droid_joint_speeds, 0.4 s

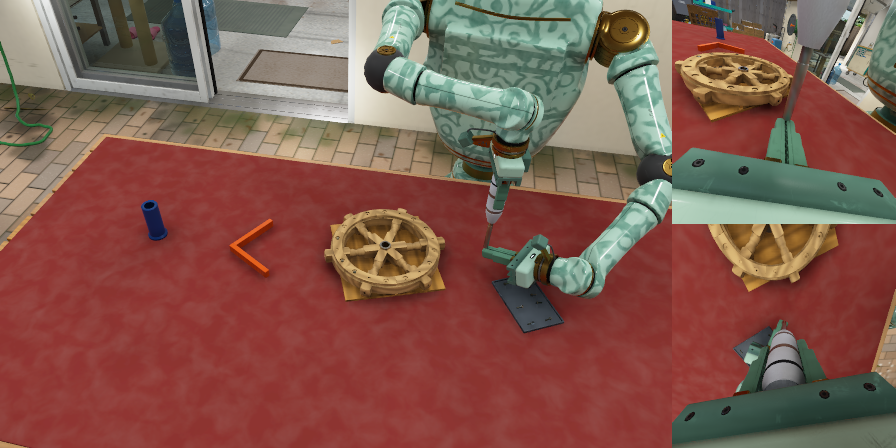R joints 97 -2 -89 80 -127 110 -63, 449 82 216, 0 0 -100, -94 -34 0, 37. L joints 55 33 -76 62 -62 86 -137, 451 94 55, -29 -92 -27, -95 30 0, 1. Torso joints 309. Base. Camera 1419 131 985, -67 -29 -68, -39 92 -1

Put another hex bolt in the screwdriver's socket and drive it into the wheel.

[0.06, -0.01, -0.08, 0.01, 0.11, -0.09, -0.94, 0.75, 0.00, 0.00, 0.00, -0.01, 0.00, 0.00, -0.01, 1.00, 0.001, 0.000, 0.000, 0.000]
